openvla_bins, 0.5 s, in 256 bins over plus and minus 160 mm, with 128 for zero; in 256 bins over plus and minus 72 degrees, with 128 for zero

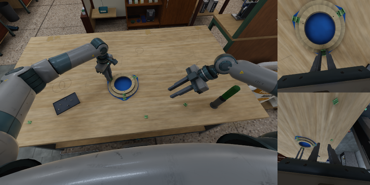R 178 0 636, -64 44 63, 12 86 -49, 34. L -205 -101 830, -1 51 86, -35 80 -48, 19. Camera 701, 0 -50 -86

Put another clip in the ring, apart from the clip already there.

128 128 128 128 128 128 68 128 129 131 128 128 128 19
